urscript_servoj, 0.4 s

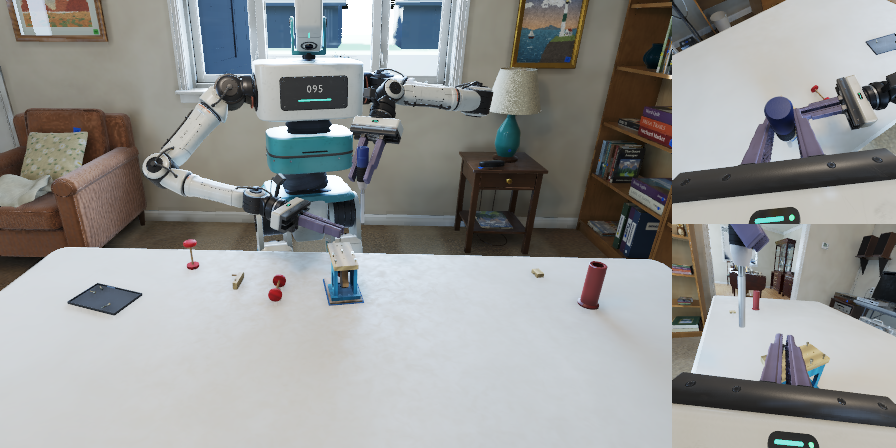R joints 25 47 -66 114 -47 -11 -90, 472 -12 147, 64 75 -15, 76 -65 0, 6. L joints 84 50 -79 135 -120 65 -134, 448 52 281, 52 -47 -71, -68 -74 -2, 30. Torso joints 382. Base. Camera 1511 -280 642, -89 22 -40, 24 97 0
servoj([0.4344, 0.8262, -1.1474, 1.9861, -0.8237, -0.1916, -1.5626]) # right
rq_move(243) # right
servoj([1.4631, 0.8755, -1.3734, 2.3500, -2.0890, 1.1355, -2.3330]) # left
rq_move(195) # left
set_torso([0.382])
set_base([0.000, 0.000, 0.0000])

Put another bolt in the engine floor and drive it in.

servoj([0.3801, 0.8016, -1.0984, 1.9588, -0.8757, -0.1592, -1.5555]) # right
rq_move(255) # right
servoj([1.4642, 0.8758, -1.3724, 2.3510, -2.0876, 1.1364, -2.3327]) # left
rq_move(255) # left
set_base([0.000, 0.000, -0.0003])
